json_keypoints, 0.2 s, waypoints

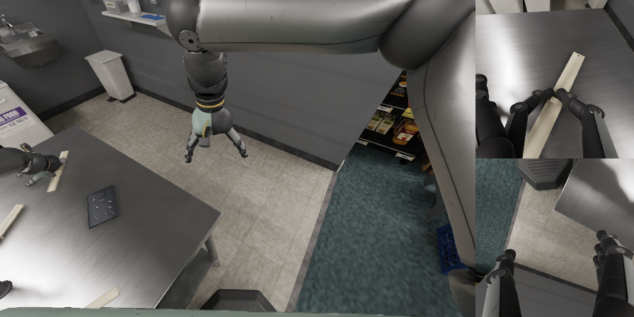R 480 68 275, 0 0 -100, 0 100 0, 126, tips 0 -75 145, 23 74 147, 0 74 147, -23 74 147. L 620 797 21, 50 50 -70, 71 -70 0, 2, tips 0 11 145, 23 -101 130, 0 -8 146, -23 -100 132. Base. Camera 134 5 644, 66 1 -75, 2 -100 0
{"right": {"points": [480.5, 68.4, 394.8, 480.3, -4.7, 274.9, 480.3, 141.4, 274.8], "thumb": [0.0, -75.3, 145.1], "index": [23.0, 73.7, 146.7], "middle": [0.0, 73.7, 146.7], "ring": [-23.0, 73.7, 146.7]}, "left": {"points": [559.9, 736.9, 105.6, 627.5, 789.9, 21.1, 612.2, 805.0, 21.1], "thumb": [0.0, 10.8, 144.8], "index": [23.0, -100.9, 130.3], "middle": [0.0, -8.4, 146.2], "ring": [-23.0, -99.6, 131.9]}, "base": [0.0, 0.0, 0.000]}

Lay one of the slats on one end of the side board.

{"right": {"points": [480.2, 69.3, 393.8, 480.0, -3.9, 273.9, 479.9, 142.2, 273.7], "index": [23.0, 73.6, 146.8], "middle": [0.0, 73.6, 146.8], "ring": [-23.0, 73.6, 146.8]}, "left": {"points": [540.6, 716.2, 105.6, 608.9, 768.6, 21.2, 591.6, 785.5, 21.1], "thumb": [0.0, 12.1, 145.5], "index": [23.0, -102.4, 128.8], "middle": [0.0, -9.9, 146.7], "ring": [-23.0, -102.5, 129.2]}, "base": [-0.2, 0.1, 0.000]}
